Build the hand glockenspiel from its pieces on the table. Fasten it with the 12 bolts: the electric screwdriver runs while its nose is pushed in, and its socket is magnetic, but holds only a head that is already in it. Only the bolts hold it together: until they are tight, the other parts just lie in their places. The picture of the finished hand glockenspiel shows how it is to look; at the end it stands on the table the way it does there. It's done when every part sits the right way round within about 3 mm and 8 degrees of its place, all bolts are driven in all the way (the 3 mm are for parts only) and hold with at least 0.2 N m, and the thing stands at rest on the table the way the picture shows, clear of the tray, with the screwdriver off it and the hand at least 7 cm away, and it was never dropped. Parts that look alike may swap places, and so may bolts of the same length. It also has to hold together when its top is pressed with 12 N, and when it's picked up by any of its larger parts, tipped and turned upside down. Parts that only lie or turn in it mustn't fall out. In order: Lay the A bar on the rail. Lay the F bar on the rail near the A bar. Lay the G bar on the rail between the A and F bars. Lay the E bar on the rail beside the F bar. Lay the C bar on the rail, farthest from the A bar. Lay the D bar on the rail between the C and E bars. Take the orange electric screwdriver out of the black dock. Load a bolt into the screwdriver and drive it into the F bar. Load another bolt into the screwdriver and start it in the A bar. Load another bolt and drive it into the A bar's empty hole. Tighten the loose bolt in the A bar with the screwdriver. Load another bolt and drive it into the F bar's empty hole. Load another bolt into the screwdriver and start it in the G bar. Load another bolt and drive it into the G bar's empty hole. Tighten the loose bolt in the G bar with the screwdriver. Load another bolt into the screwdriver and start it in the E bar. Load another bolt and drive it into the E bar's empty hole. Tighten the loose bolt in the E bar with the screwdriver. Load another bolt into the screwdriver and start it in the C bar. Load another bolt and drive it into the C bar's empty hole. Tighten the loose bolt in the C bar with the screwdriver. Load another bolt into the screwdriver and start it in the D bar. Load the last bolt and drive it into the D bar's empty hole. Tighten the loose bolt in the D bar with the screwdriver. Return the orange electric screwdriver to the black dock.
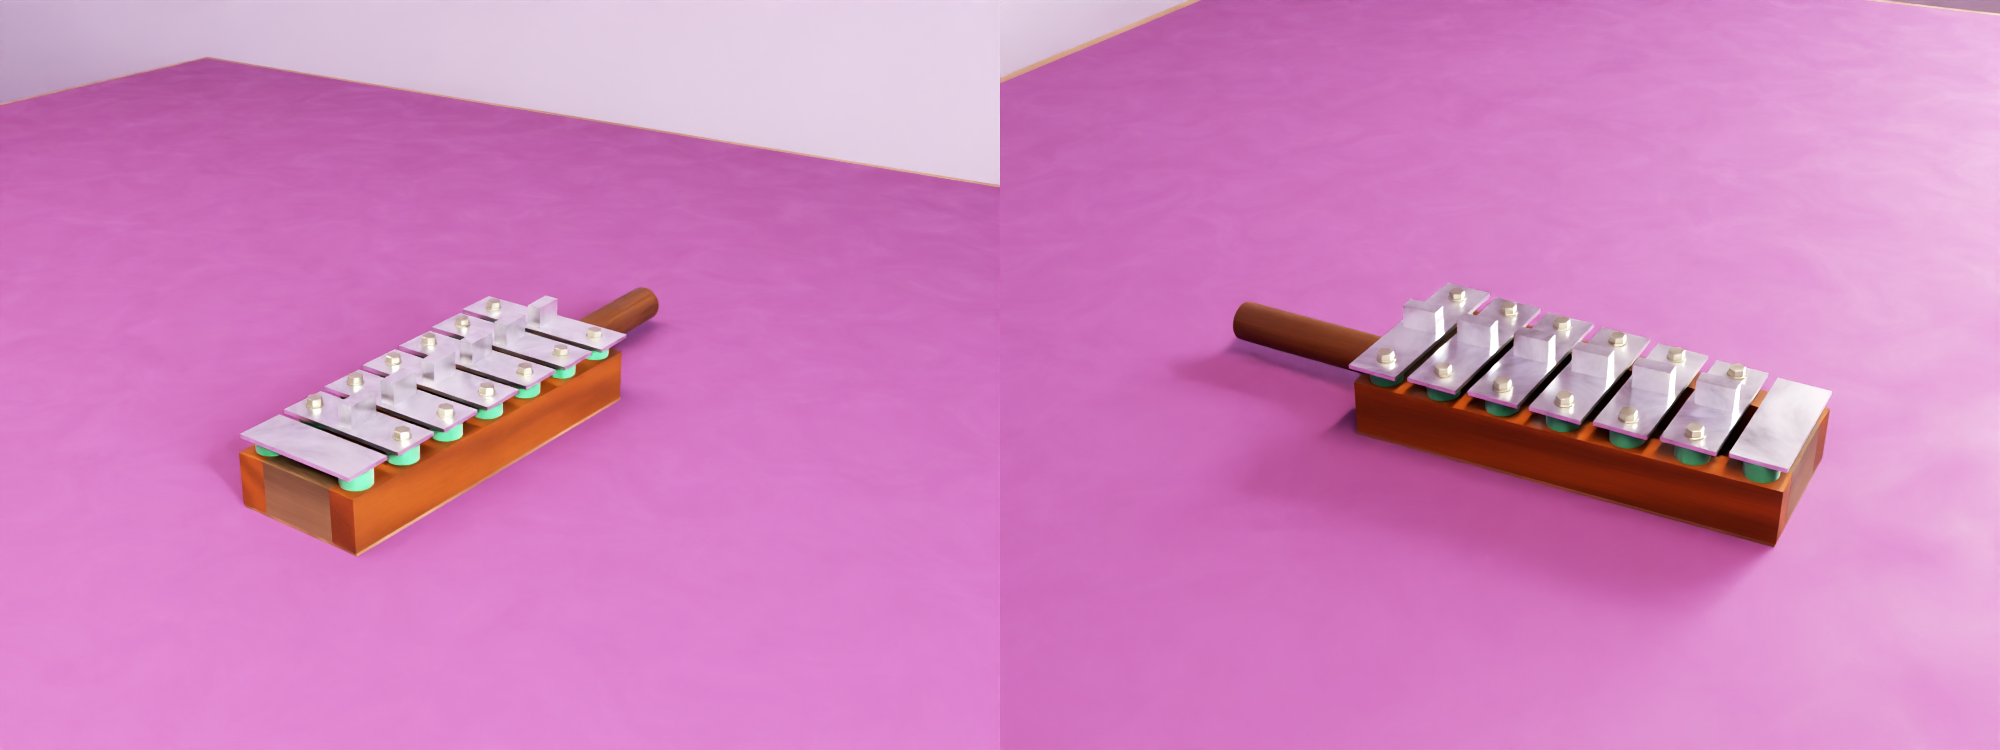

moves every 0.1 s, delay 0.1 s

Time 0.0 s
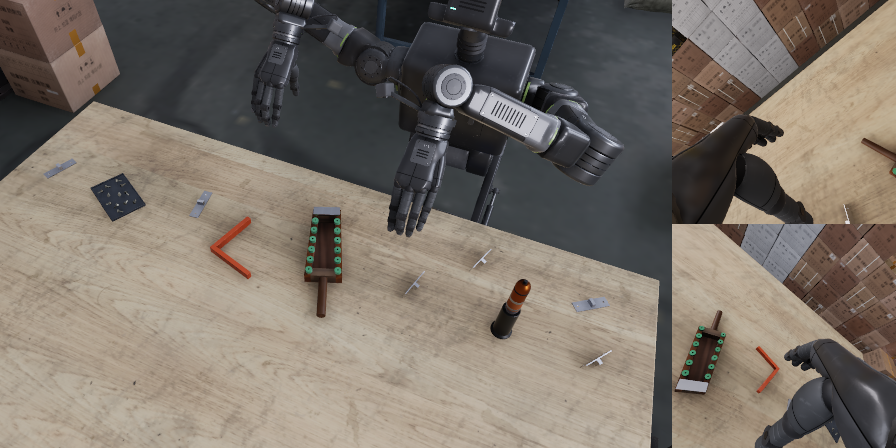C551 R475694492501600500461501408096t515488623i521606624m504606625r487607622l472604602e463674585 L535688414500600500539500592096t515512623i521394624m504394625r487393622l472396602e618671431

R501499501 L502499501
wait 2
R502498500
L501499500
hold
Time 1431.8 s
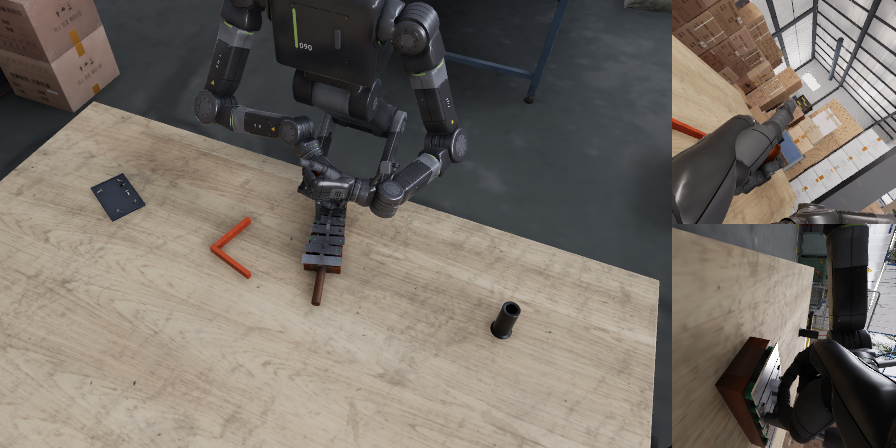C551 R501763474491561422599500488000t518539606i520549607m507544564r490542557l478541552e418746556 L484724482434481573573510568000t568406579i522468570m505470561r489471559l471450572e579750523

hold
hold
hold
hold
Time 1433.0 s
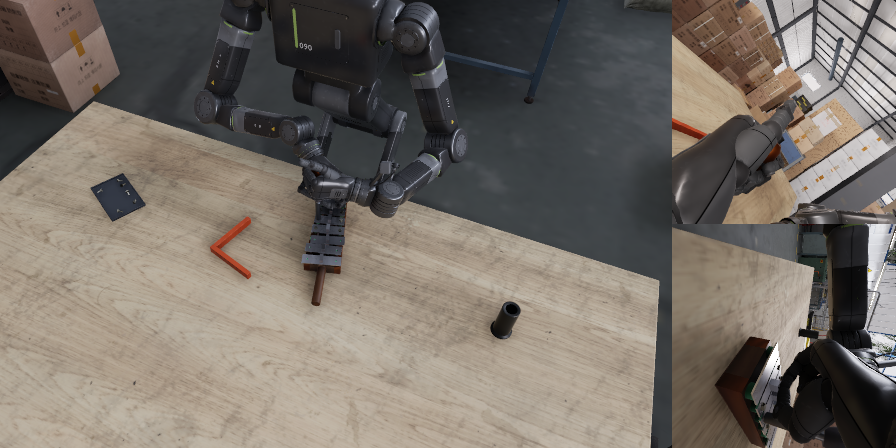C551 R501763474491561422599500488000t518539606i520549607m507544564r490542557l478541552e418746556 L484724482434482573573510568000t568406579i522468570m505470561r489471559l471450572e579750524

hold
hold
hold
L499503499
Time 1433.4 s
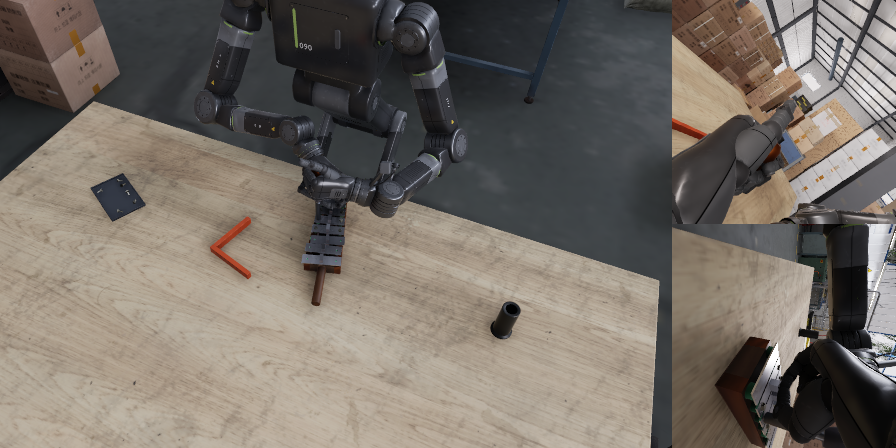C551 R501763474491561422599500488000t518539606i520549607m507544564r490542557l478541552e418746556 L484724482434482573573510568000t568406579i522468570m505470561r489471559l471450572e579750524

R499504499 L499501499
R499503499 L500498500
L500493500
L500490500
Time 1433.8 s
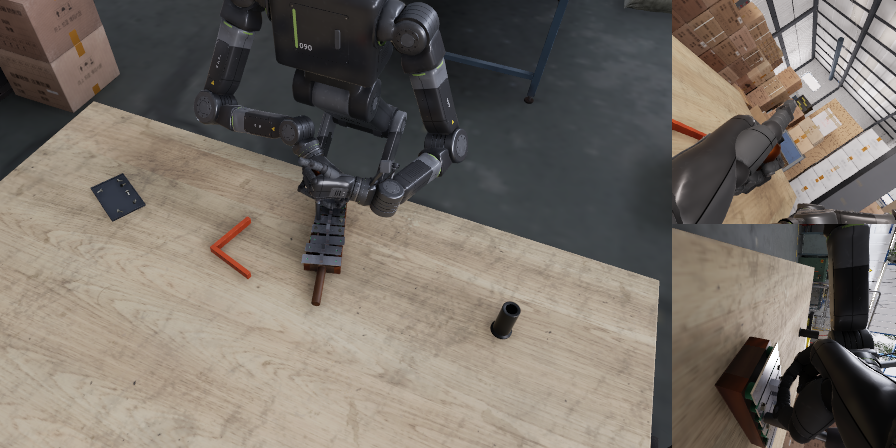C551 R501763474490561422599500488000t518539606i520549607m507544564r490542557l478541552e418746556 L484723482434481573573510568000t567405579i522468570m505470561r489471559l471450572e579750523

L501485500
R499503499 L505486499
L511490497
L519494495
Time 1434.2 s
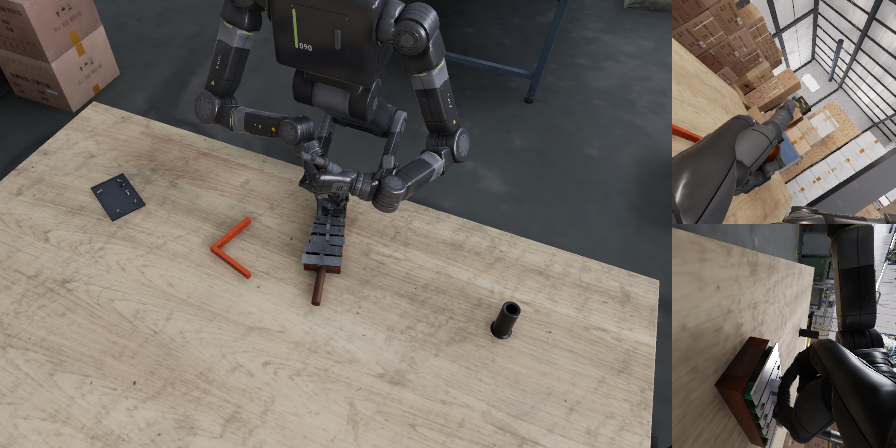C551 R501763474490561422599500488000t518539606i520550607m507544564r490542557l478541552e419746556 L486718481434480573573509568000t567405579i522468570m505470561r489471558l471450572e581749523

L525497494
L527500494
L524503496e514494504
L516504498
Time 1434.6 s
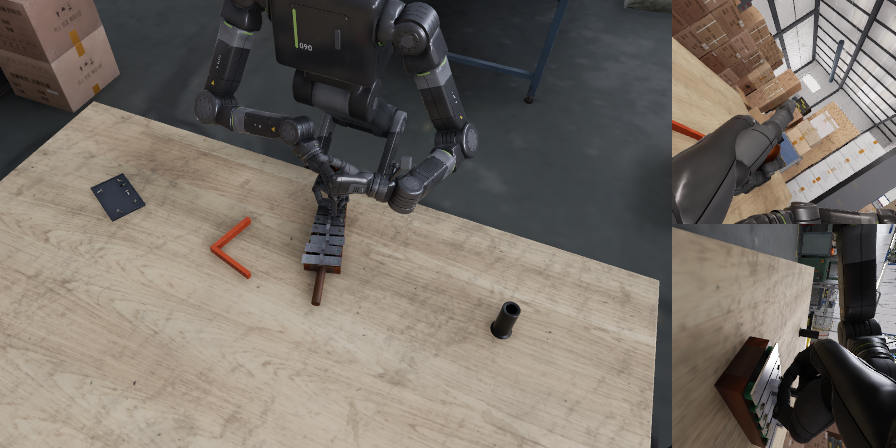C551 R501763474490561422599500488000t518539606i520549607m507544564r490542557l478541552e419746556 L497718479434480573573509568000t567405579i522468570m505470561r489471558l471450572e587747524

L507504499
L501502499
L499501499
hold
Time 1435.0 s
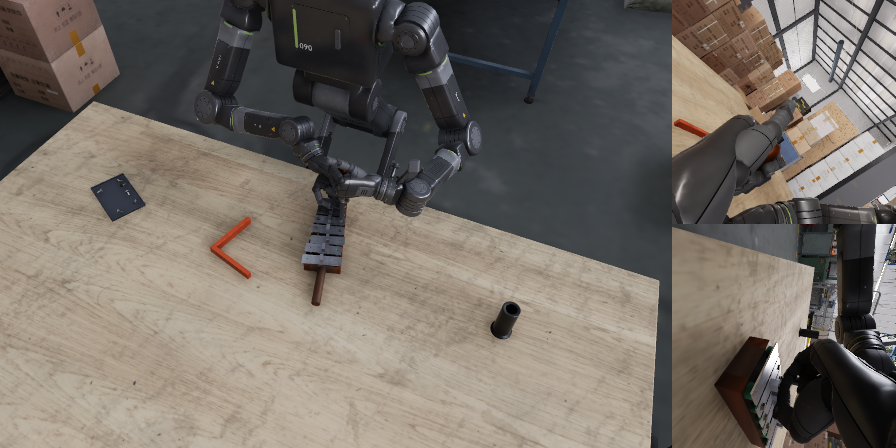C551 R501763474490561422599500488000t518539606i520550607m507544564r490542557l478541552e419746556 L499719479434480573573509568000t567405579i522468570m505470561r489471558l471450572e588746525

hold
hold
hold
hold
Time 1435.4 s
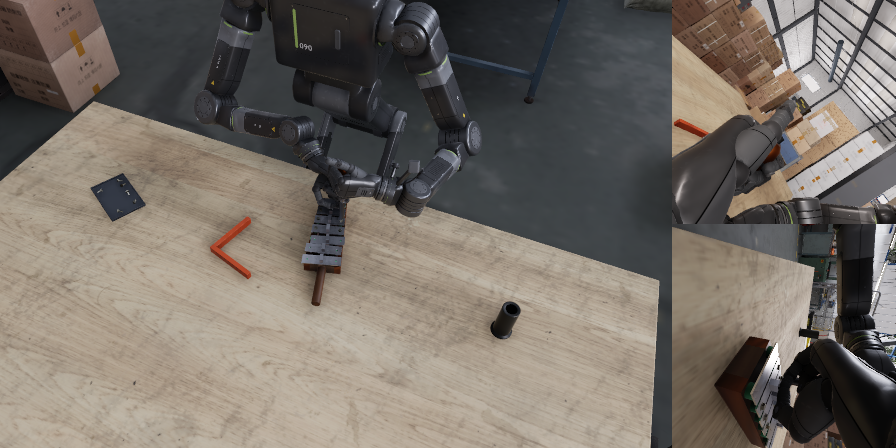C551 R501763474490561422599500488000t518539606i520550607m507544564r490542557l478541552e419746556 L499719479435480573573509568000t567405579i522468570m505470561r489471558l471450572e588746525

hold
hold
hold
hold
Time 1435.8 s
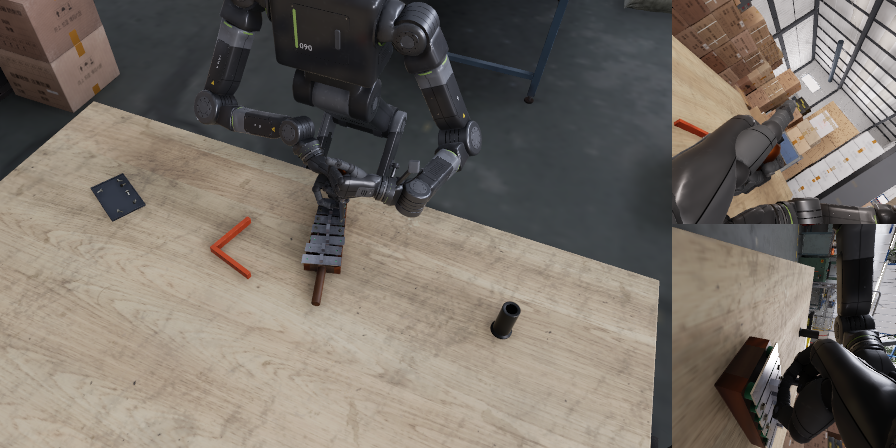C551 R501763474490561422599500488000t518539606i520549607m507544564r490542557l478541552e419746556 L499719479435480573573509568000t567405579i522468570m505470561r489471558l471450572e588746525

hold
hold
hold
hold
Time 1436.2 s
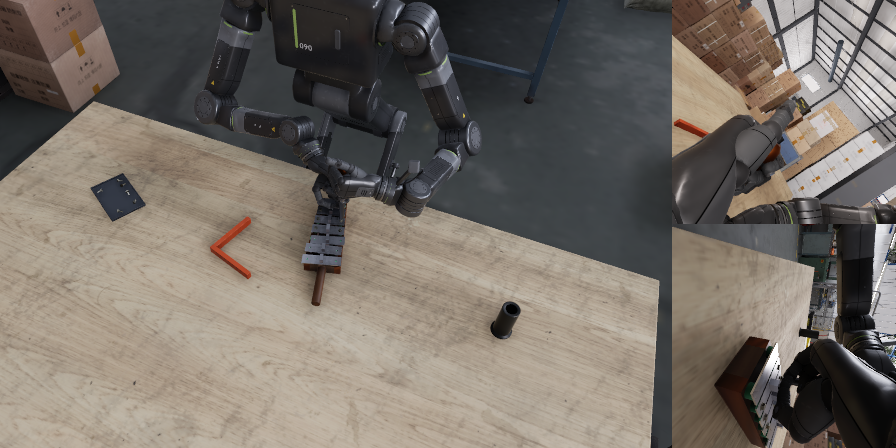C551 R501763474490561422599500488000t518539606i520550607m507544564r490542557l478541552e419746556 L499719479435480573573509568000t567405579i522468570m505470561r489471558l471450572e588746525

hold
hold
hold
hold
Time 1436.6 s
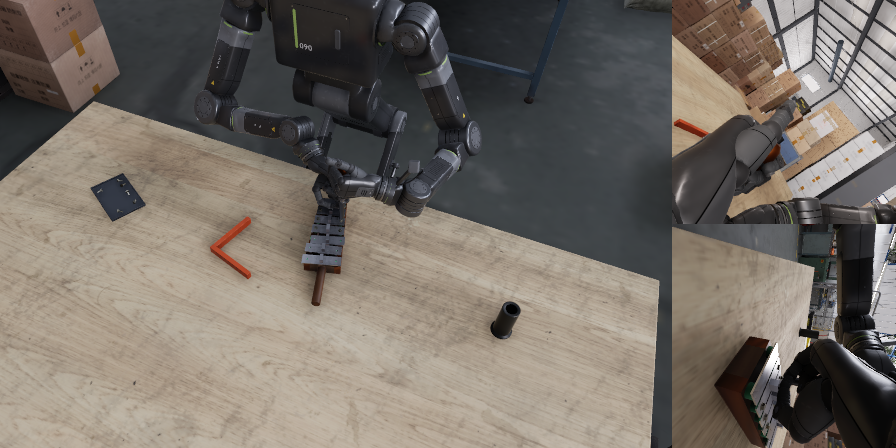C551 R501763474490561422599500488000t518539606i520550607m507544564r490542557l478541552e419746556 L499719479435480573573509568000t567405579i522468570m505470561r489471558l471450572e588746525

hold
hold
hold
hold
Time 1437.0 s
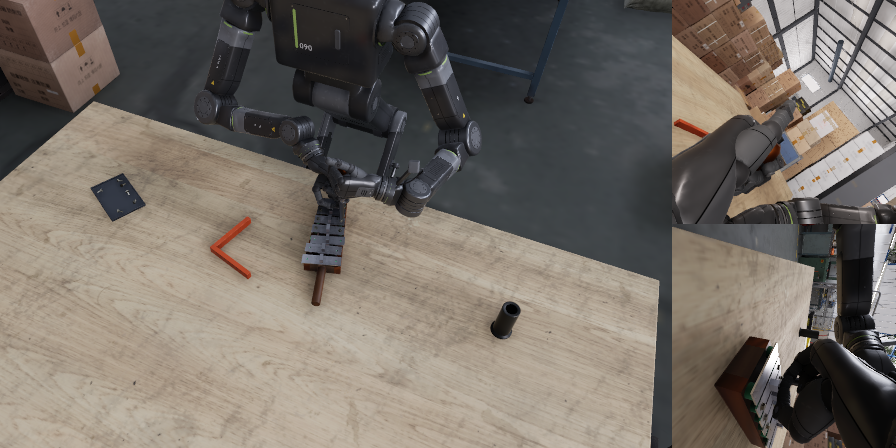C551 R501763474490561422599500488000t518539606i520550607m507544564r490542557l478541552e419746556 L499719479435480573573509568000t567405579i522468570m505470561r489471558l471450572e588746525

hold
hold
hold
hold
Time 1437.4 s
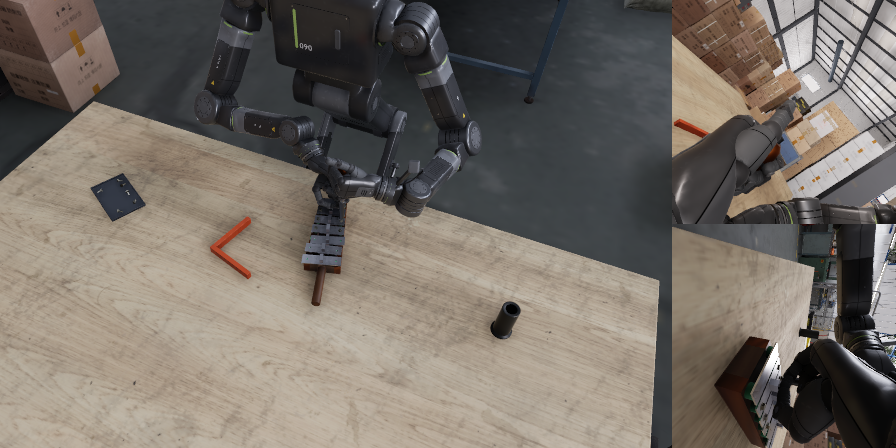C551 R501763474490561422599500488000t518539606i520550607m507544564r490542557l478541552e419746556 L499719479435480573573509568000t567405579i522468570m505470561r489471558l471450572e588746525

hold
hold
hold
hold
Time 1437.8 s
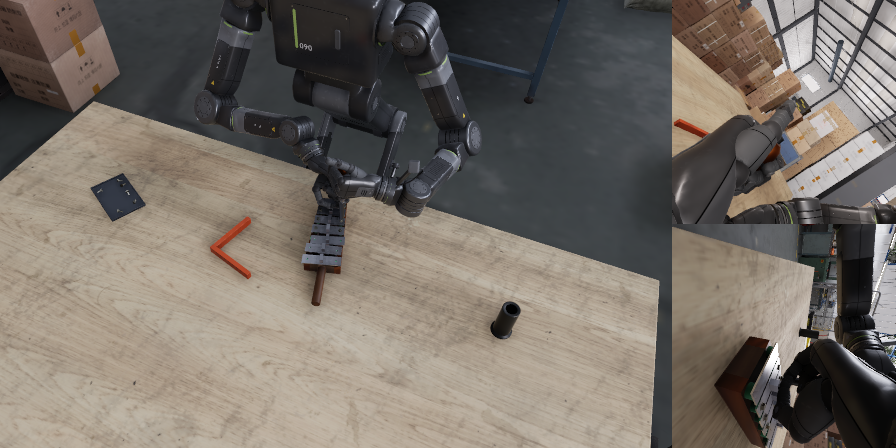C551 R501763474490561422599500488000t518539606i520550607m507544564r490542557l478541552e419746556 L499719479435480573573509568000t567405579i522468570m505470561r489471558l471450572e588746525

hold
hold
hold
hold
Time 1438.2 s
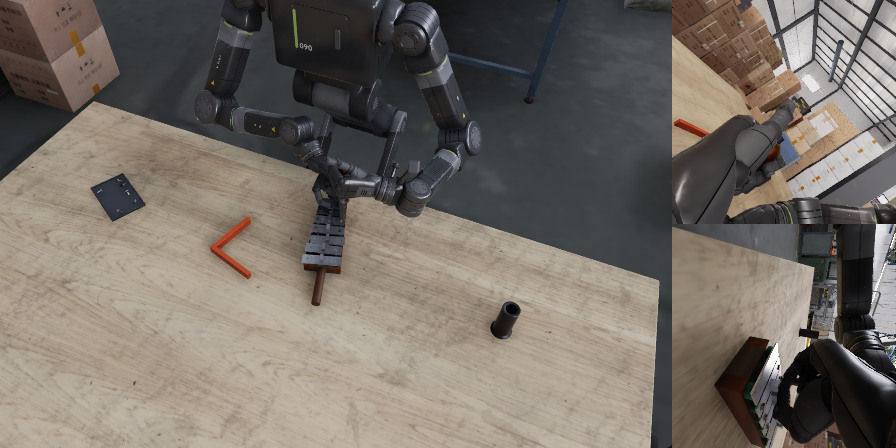C551 R501763474490561422599500488000t518539606i520550607m507544564r490542557l478541552e419746556 L499719479435480573573509568000t567405579i522468570m505470561r489471558l471450572e588746525

hold
hold
hold
hold
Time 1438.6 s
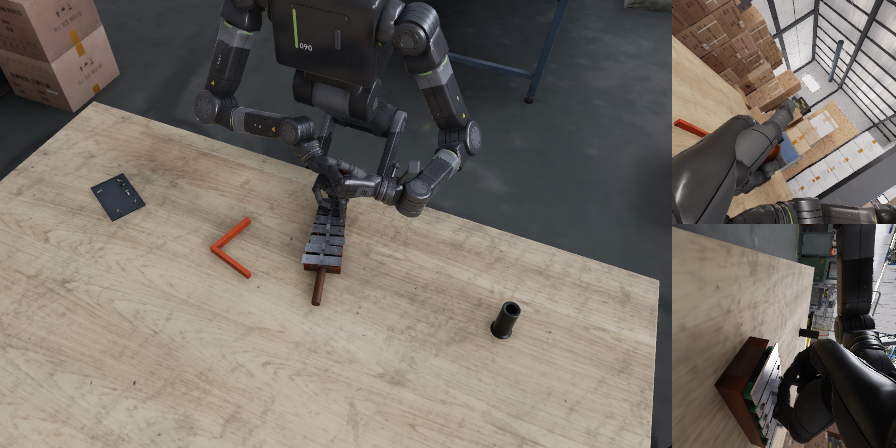C551 R501763474490561422599500488000t518539606i520550607m507544564r490542557l478541552e419746556 L499719479435480573573509568000t567405579i522468570m505470561r489471558l471450572e588746525

hold
hold
hold
hold
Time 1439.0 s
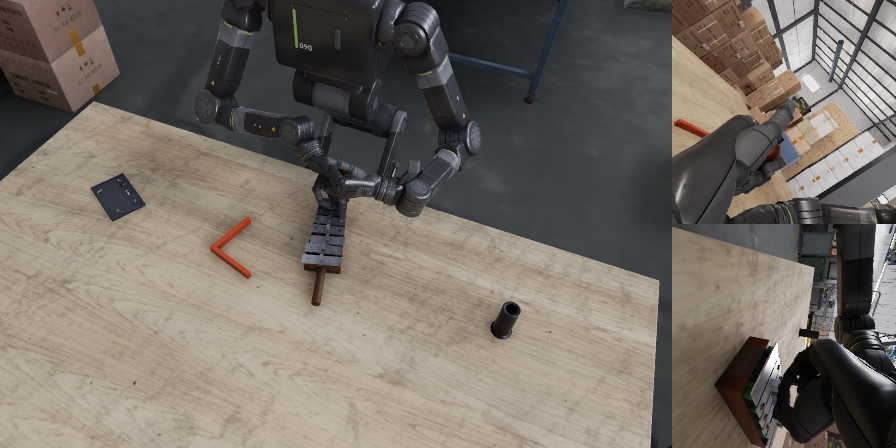C551 R501763474490561422599500488000t518539606i520550607m507544564r490542557l478541552e419746556 L499719479435480573573509568000t567405579i522468570m505470561r489471558l471450572e588746525

hold
hold
hold
hold
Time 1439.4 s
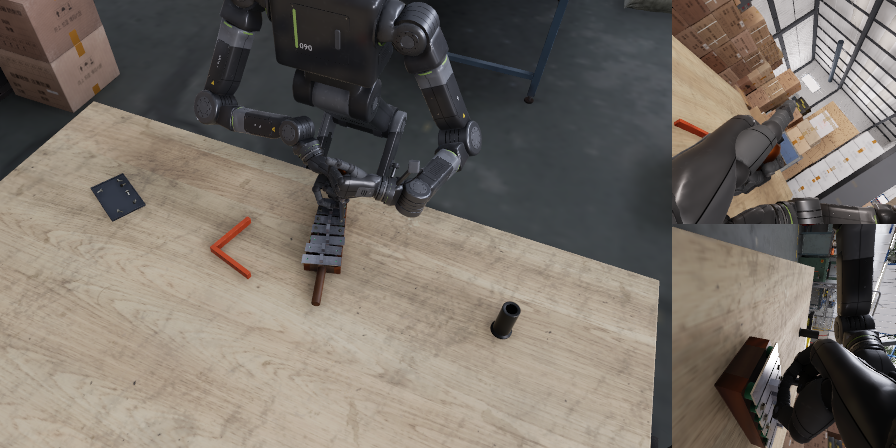C551 R501763474490561422599500488000t518539606i520550607m507544564r490542557l478541552e419746556 L499719479435480573573509568000t567405579i522468570m505470561r489471558l471450572e588746525

hold
hold
hold
hold
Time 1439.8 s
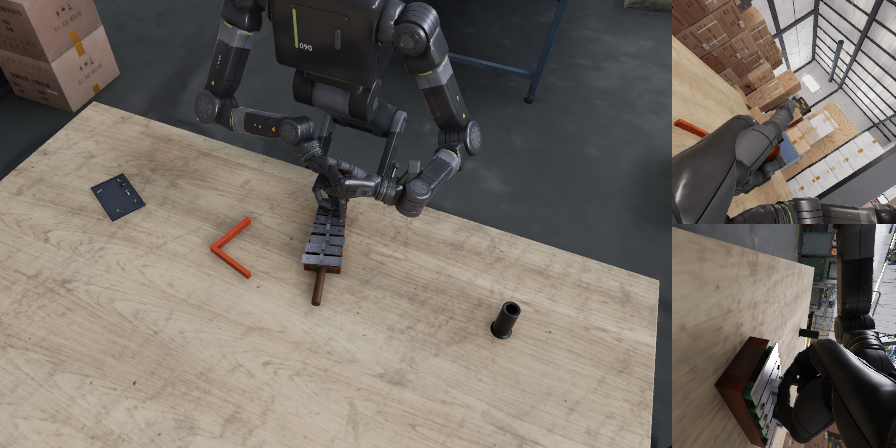C551 R501763474490561422599500488000t518539606i520550607m507544564r490542557l478541552e419746556 L499719479435480573573509568000t567405579i522468570m505470561r489471558l471450572e588746525

hold
hold
hold
hold
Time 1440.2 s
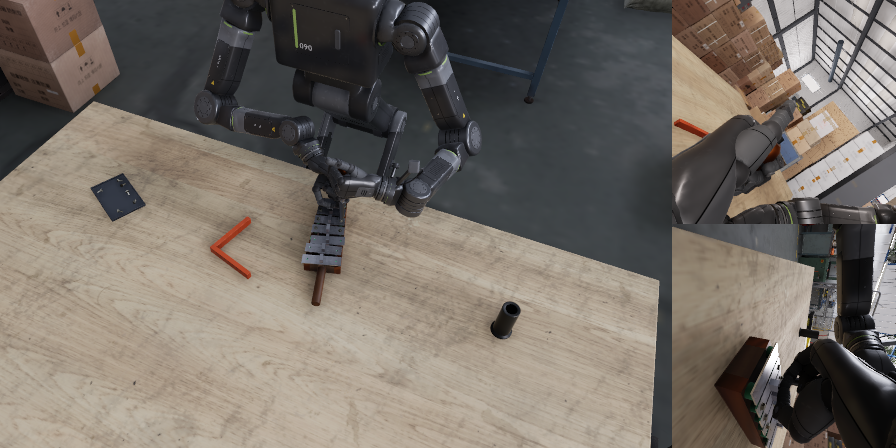C551 R501763474490561422599500488000t518539606i520550607m507544564r490542557l478541552e419746556 L499719479435480573573509568000t567405579i522468570m505470561r489471558l471450572e588746525

hold
hold
hold
hold
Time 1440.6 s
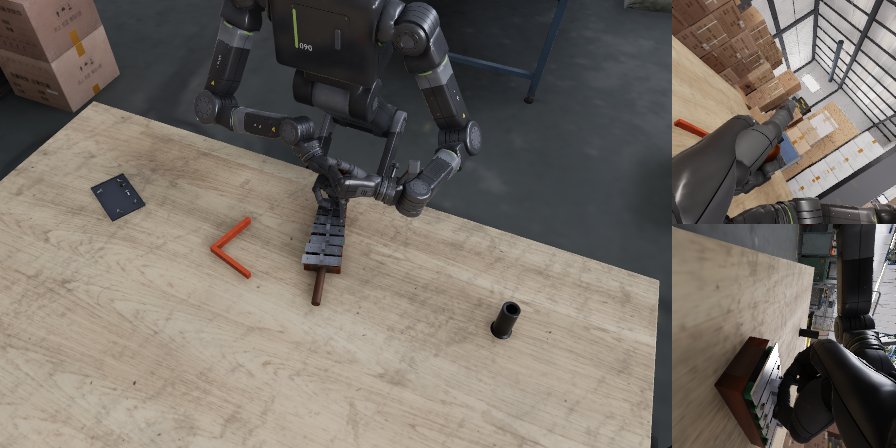C551 R501763474490561422599500488000t518539606i520550607m507544564r490542557l478541552e419746556 L499719479435480573573509568000t567405579i522468570m505470561r489471558l471450572e588746525

hold
hold
hold
hold
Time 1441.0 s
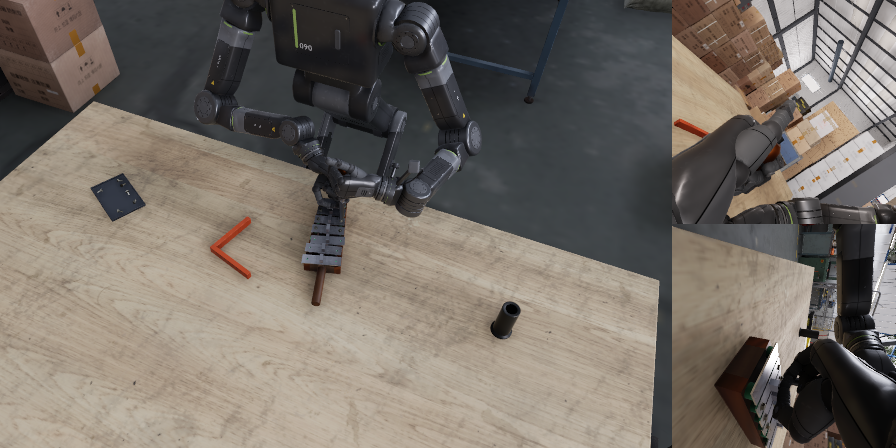C551 R501763474490561422599500488000t518539606i520550607m507544564r490542557l478541552e419746556 L499719479435480573573509568000t567405579i522468570m505470561r489471558l471450572e588746525

hold
hold
hold
hold
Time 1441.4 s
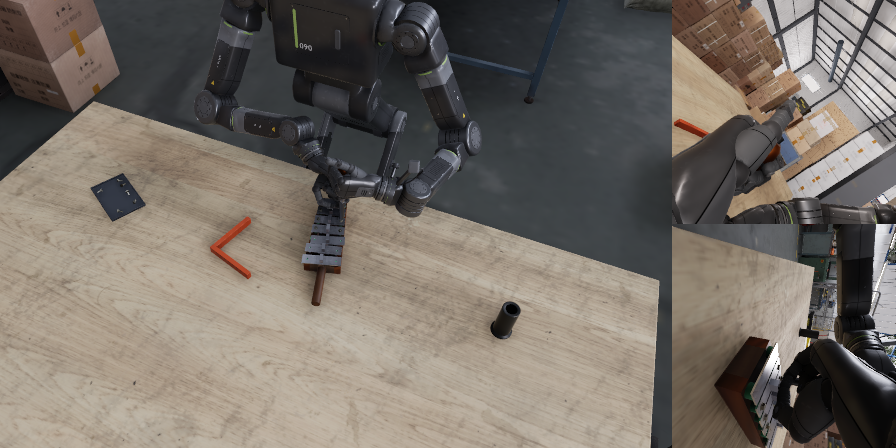C551 R501763474490561422599500488000t518539606i520550607m507544564r490542557l478541552e419746556 L499719479435480573573509568000t567405579i522468570m505470561r489471558l471450572e588746525

hold
hold
hold
hold
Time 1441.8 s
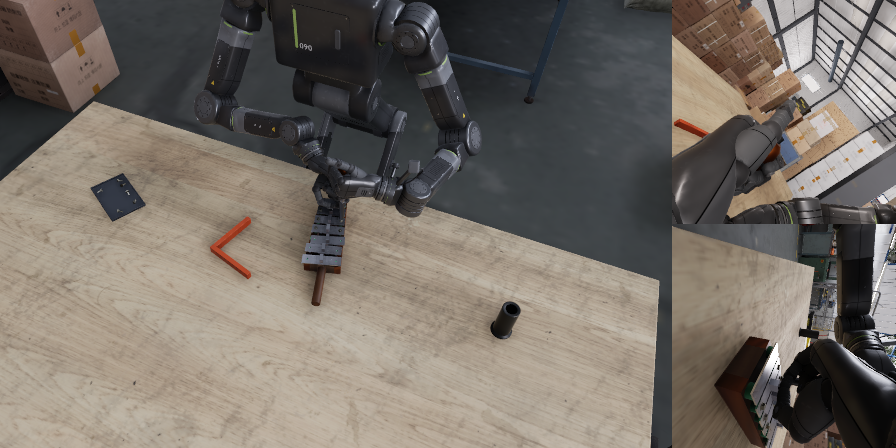C551 R501763474490561422599500488000t518539606i520550607m507544564r490542557l478541552e419746556 L499719479435480573573509568000t567405579i522468570m505470561r489471558l471450572e588746525

hold
hold
hold
hold
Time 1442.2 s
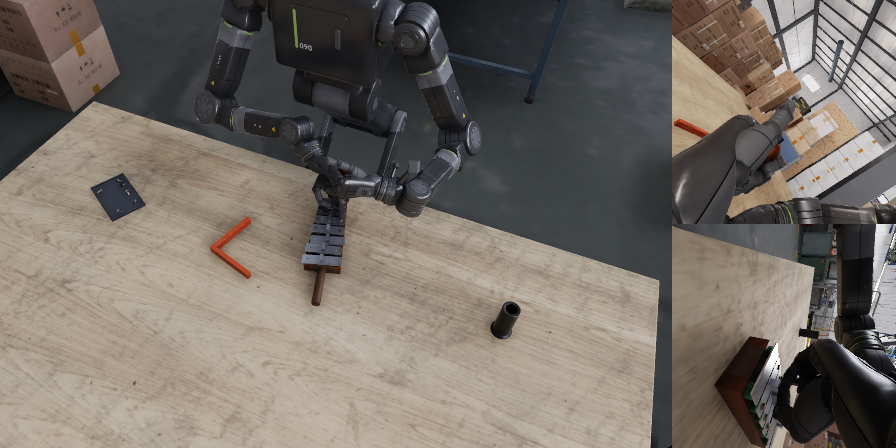C551 R501763474490561422599500488000t518539606i520550607m507544564r490542557l478541552e419746556 L499719479435480573573509568000t567405579i522468570m505470561r489471558l471450572e588746525

hold
hold
hold
hold
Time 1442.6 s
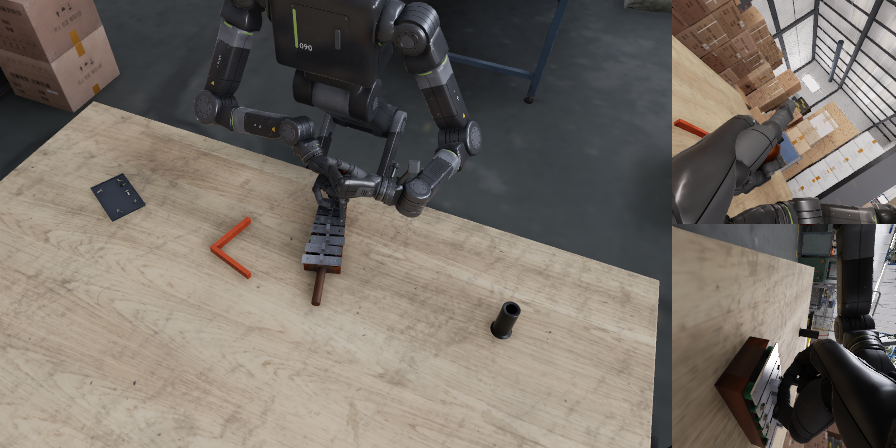C551 R501763474490561422599500488000t518539606i520550607m507544564r490542557l478541552e419746556 L499719479435480573573509568000t567405579i522468570m505470561r489471558l471450572e588746525

hold
hold
hold
hold
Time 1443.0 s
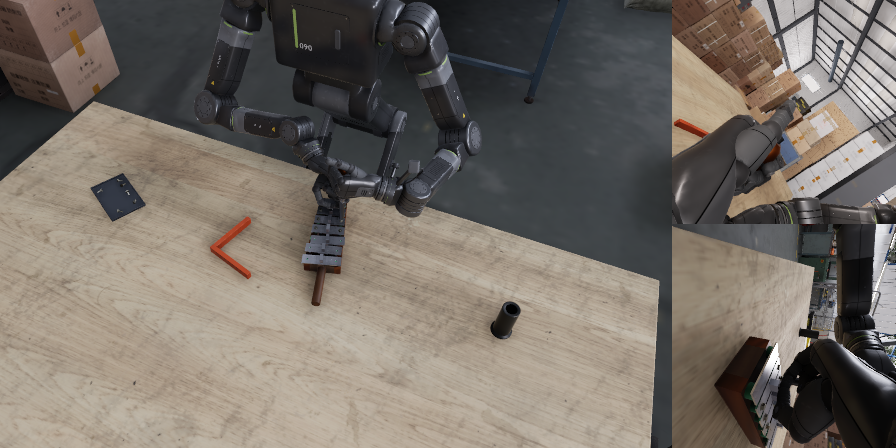C551 R501763474490561422599500488000t518539606i520550607m507544564r490542557l478541552e419746556 L499719479435480573573509568000t567405579i522468570m505470561r489471558l471450572e588746525

hold
hold
hold
hold
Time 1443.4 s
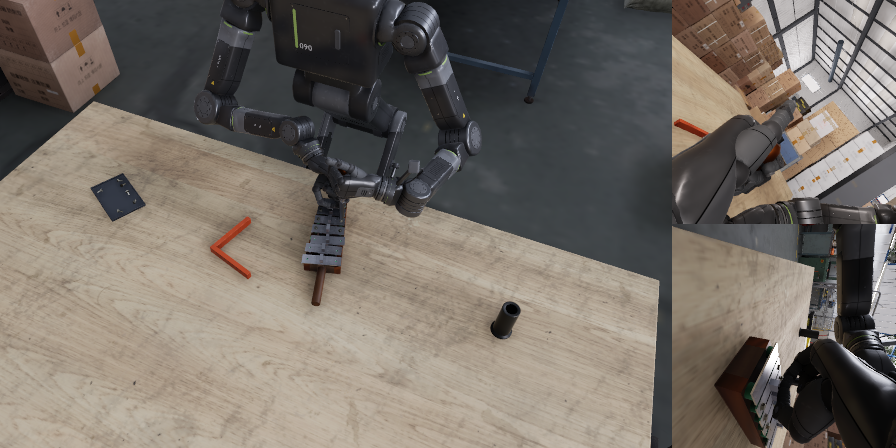C551 R501763474490561422599500488000t518539606i520550607m507544564r490542557l478541552e419746556 L499719479435480573573509568000t567405579i522468570m505470561r489471558l471450572e588746525

hold
hold
hold
hold
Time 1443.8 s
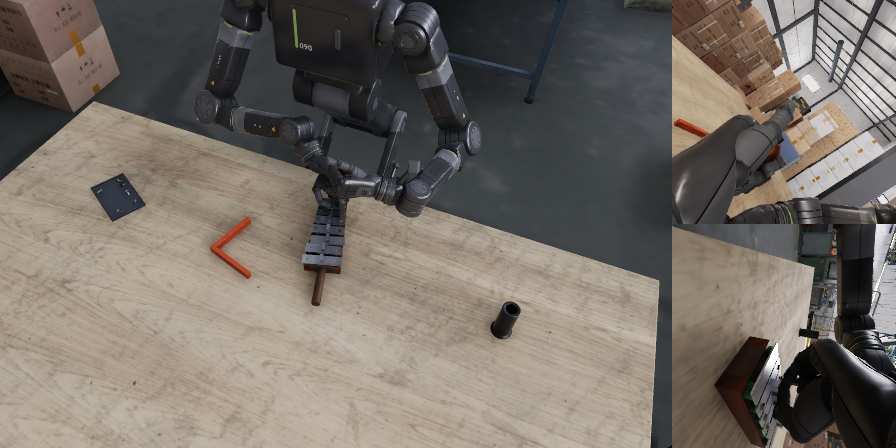C551 R501763474490561422599500488000t518539606i520550607m507544564r490542557l478541552e419746556 L499719479435480573573509568000t567405579i522468570m505470561r489471558l471450572e588746525

hold
hold
hold
hold
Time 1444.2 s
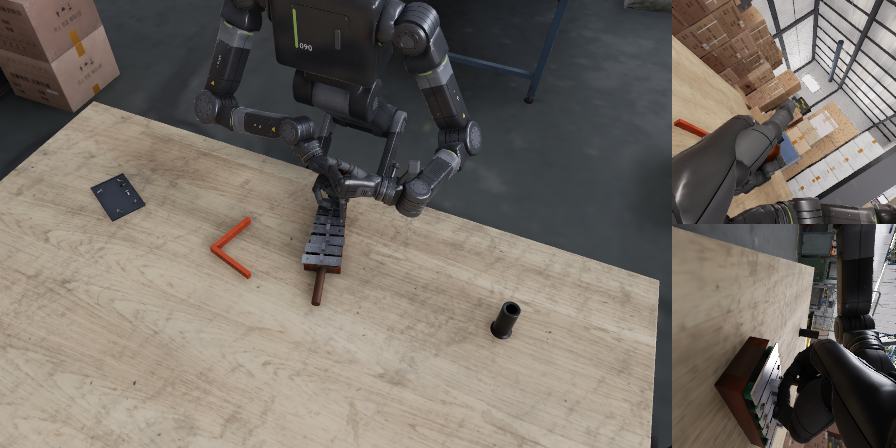C551 R501763474490561422599500488000t518539606i520550607m507544564r490542557l478541552e419746556 L499719479435480573573509568000t567405579i522468570m505470561r489471558l471450572e588746525

hold
hold
hold
hold
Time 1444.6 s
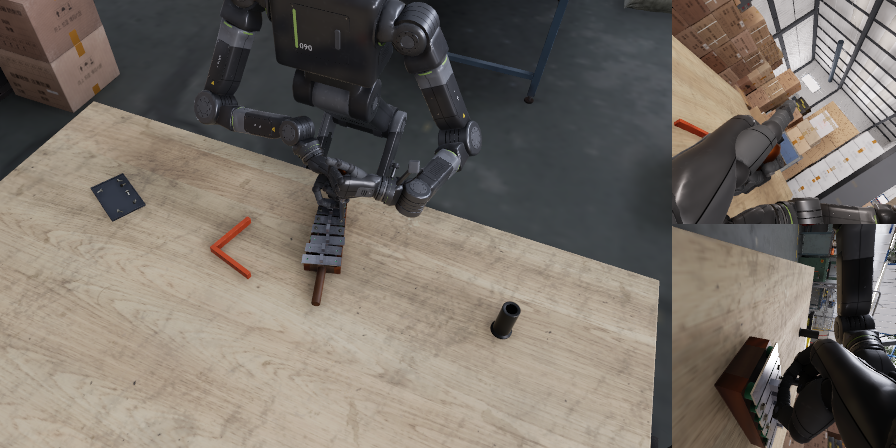C551 R501763474490561422599500488000t518539606i520550607m507544564r490542557l478541552e419746556 L499719479435480573573509568000t567405579i522468570m505470561r489471558l471450572e588746525

hold
hold
hold
hold
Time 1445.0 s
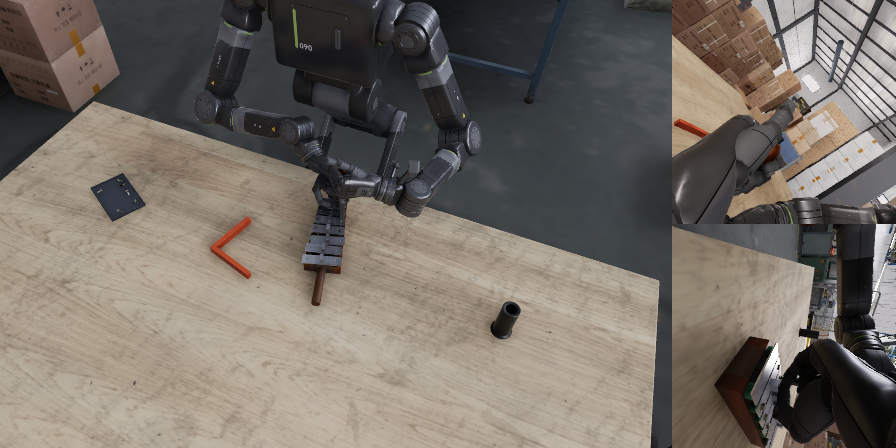C551 R501763474490561422599500488000t518539606i520550607m507544564r490542557l478541552e419746556 L499719479435480573573509568000t567405579i522468570m505470561r489471558l471450572e588746525

hold
hold
hold
hold
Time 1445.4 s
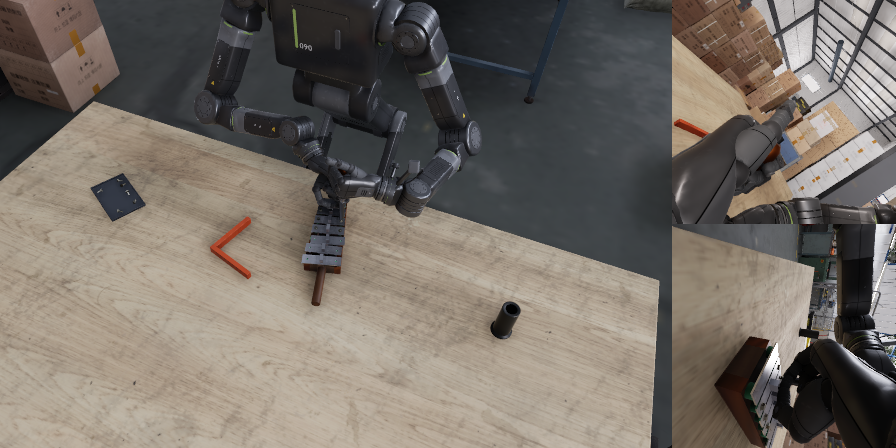C551 R501763474490561422599500488000t518539606i520550607m507544564r490542557l478541552e419746556 L499719479435480573573509568000t567405579i522468570m505470561r489471558l471450572e588746525

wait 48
L499500500
L498501500
L498502500
L498503499
L499503499
L499502500
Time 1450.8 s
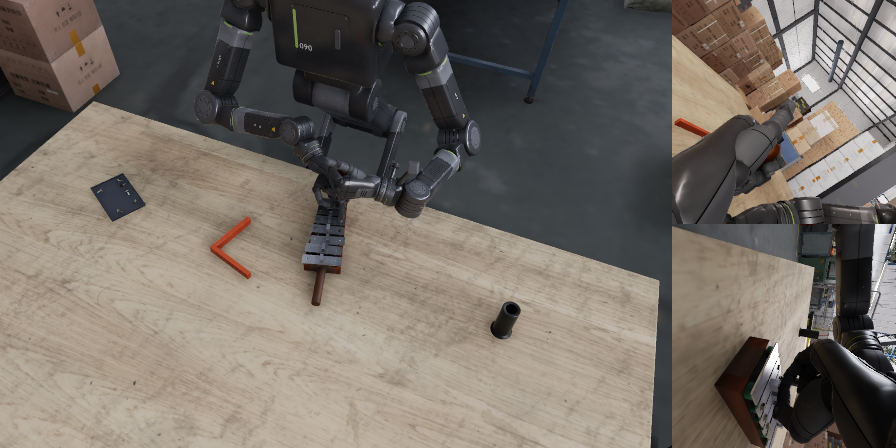C551 R501763474490561422599500488000t518539606i520550607m507544564r490542557l478541552e419746556 L499720479435480573573509568000t567405579i522468570m505470561r489471558l471450572e588747525

L498503501
L498504500
L498505500
L498507500
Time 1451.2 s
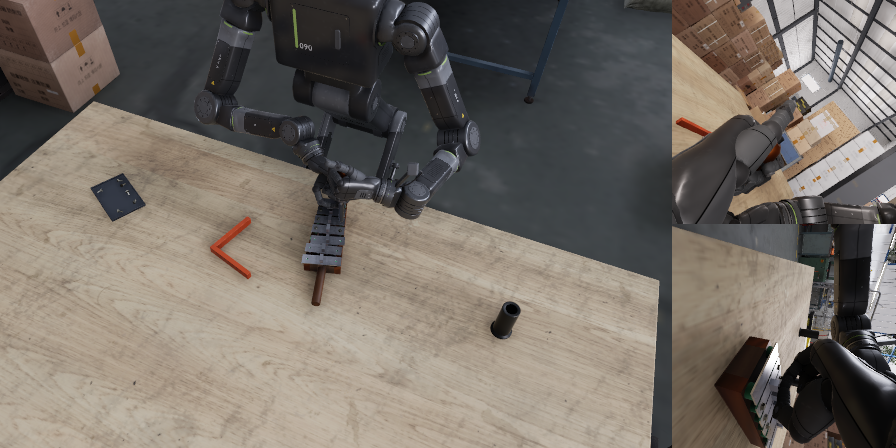C551 R501763474490561422599500488000t518540606i520550607m507544564r490542557l478541552e419746556 L498721479434480573573510568000t567405579i522468570m505470561r489472558l471450572e587747526

L498507500
L499506499
hold
L499505500
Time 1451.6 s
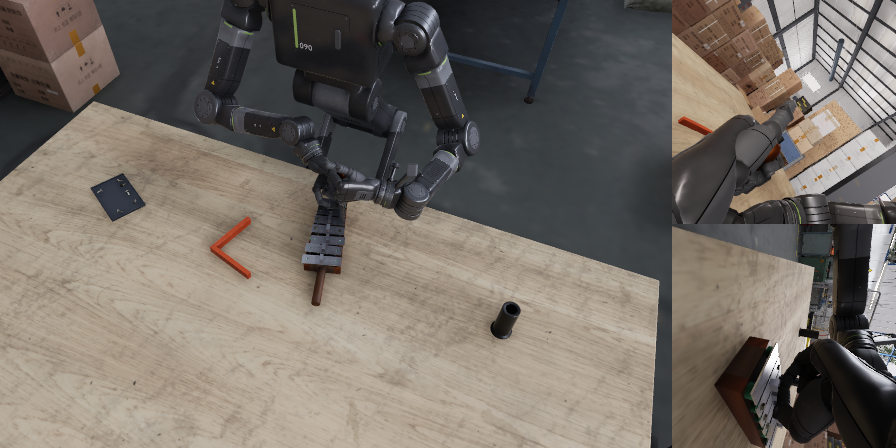C551 R501763474490561422599500488000t518540606i520550607m507544564r490542557l478541552e419746556 L498723479434481573573510568000t568405579i522468570m505470561r489472558l471450572e587747526

hold
L499505500
hold
hold
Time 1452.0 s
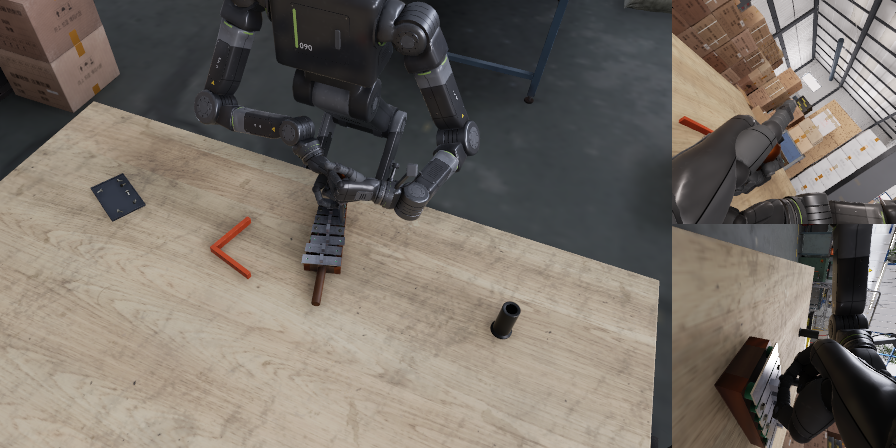C551 R501763474490561422599500488000t518540606i520550607m507544564r490542557l478541552e419746556 L498723480434481573573510568000t568405579i522468570m505470561r489472558l471450572e587747526

hold
hold
L499504499
hold
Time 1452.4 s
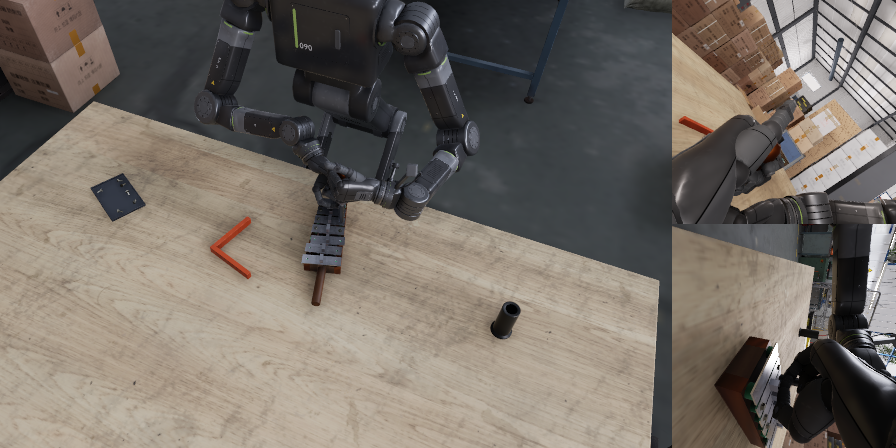C551 R501763474490561422599500488000t518540606i520550607m507544564r490542557l478541552e419746556 L498723480434481573573510568000t568405579i522468570m505470561r489472558l471450572e587747526

L499505499
hold
L500504499
Lr499498496
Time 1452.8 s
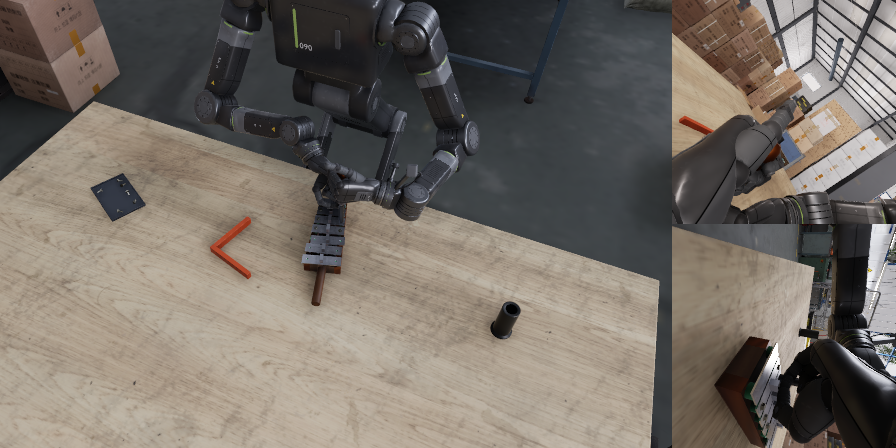C551 R501763474490561422599500488000t518540606i520550607m507544564r490542557l478541552e419746556 L498724480434481573573510568000t568406579i522467570m505470561r489471559l471450572e587747526

hold
hold
hold
hold
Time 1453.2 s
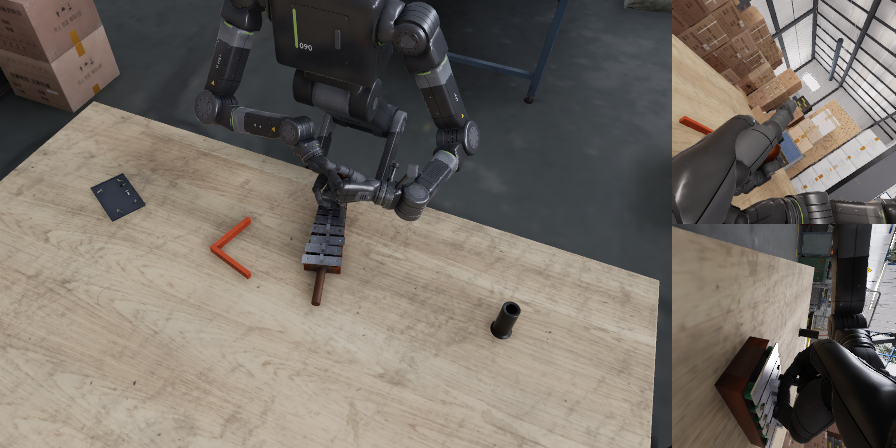C551 R501763474490561422599500488000t518540606i520550607m507544564r490542557l478541552e419746556 L498724480435481573573510568000t568406579i522468570m505470561r489472559l471450572e587747526

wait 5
L499502499
L498500499
L498496499
L498492499
L499489499
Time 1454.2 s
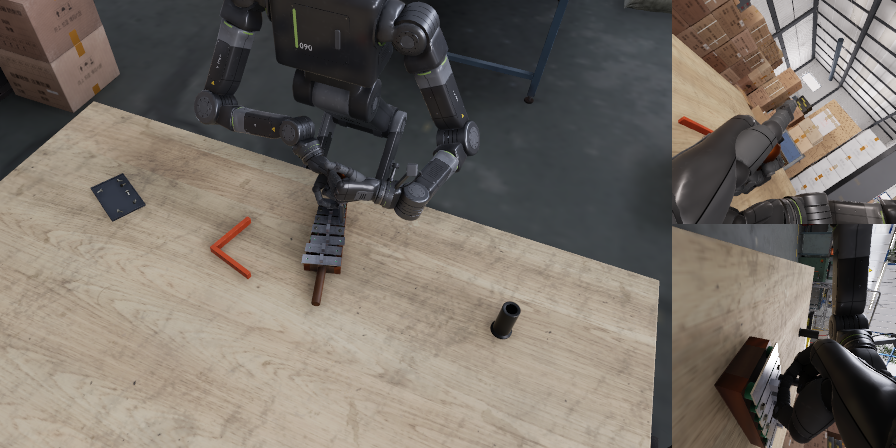C551 R501763474490561422599500488000t518540606i520550607m507544564r490542557l478541552e419746556 L498723479434481573573509568000t568406579i522468570m505470561r489472558l471450572e587747526

L499485500
L499487501
L499490500
L499494500
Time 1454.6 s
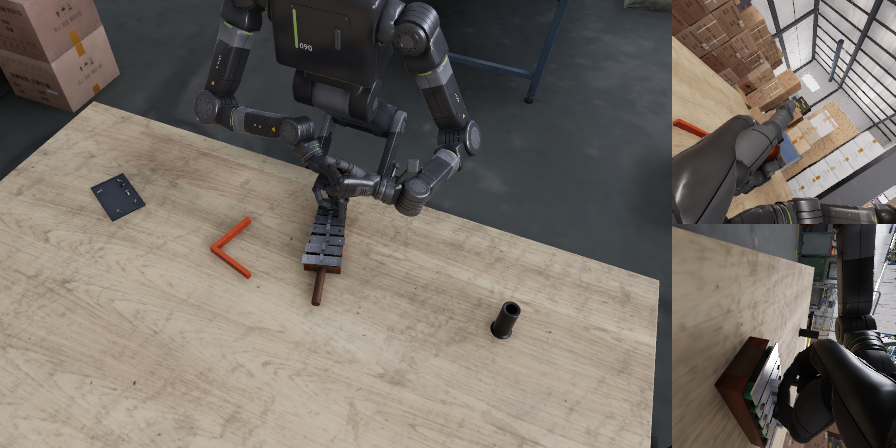C551 R501763474490561422599500488000t518540606i520550607m507544564r490542557l478541552e419746556 L498717479435480573573509568000t568406579i522468570m505470561r489472558l471450572e588746525

hold
hold
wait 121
R498502500
R498499500
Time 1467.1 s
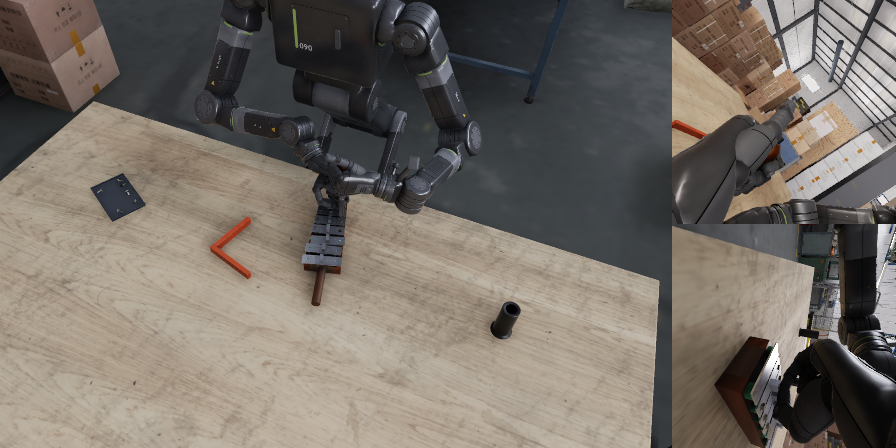C551 R501763474490561422599500488000t518540606i520550607m507544564r490542557l478541552e419746556 L498717479435480573573509568000t568406579i522468570m505470561r489472558l471450572e588746525

R496496500
R490491501501501499500 L499499500
R480488502503501498500i500498499
R466490504506501498500t500500499i500502500m500500502r500500502l501499502
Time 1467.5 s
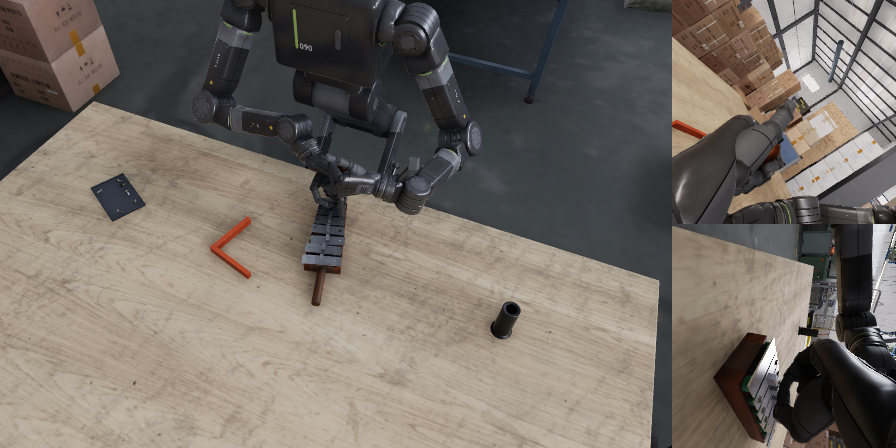C551 R497760475490563423599499487000t518540606i519550607m507544564r490542557l478541552e415744556 L498717479435480573573509568000t568406579i522468570m505470561r489472558l471450572e588746525

R453493505508502497500t500496500i499508500m500499504r500499504l500499503
R444494504510503496500t500493501i499511501m500499509r500498508l501498506
R441494504511503496500t500494501
R441494506511503496500l500499504
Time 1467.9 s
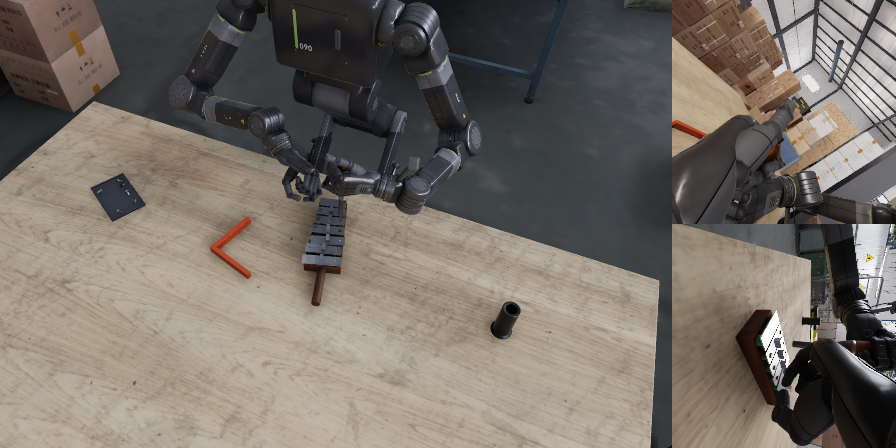C551 R477758477491573432599497483002t518534606i519560608m507543572r490540564l479539558e398735560 L498717479435480573573509568000t568406579i522468570m505470561r489472558l471450572e588746525

R440495507511503496500m500501502r500500502
R441499507511503496500l500500501
R441501506511503496500
R442502506511502496500
